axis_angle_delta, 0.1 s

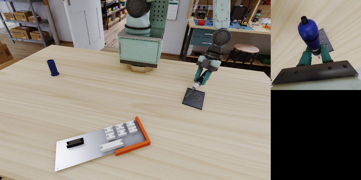R 213 360 838, 24 -15 -96, 55 84 0, 32. Camera 897 161 1247, -77 -16 -61, -23 97 3

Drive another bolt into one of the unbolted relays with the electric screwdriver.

position: 0.0 0.5 0.2; rotation: 0.00 0.00 -1.00 2.0; gripper: 0.0
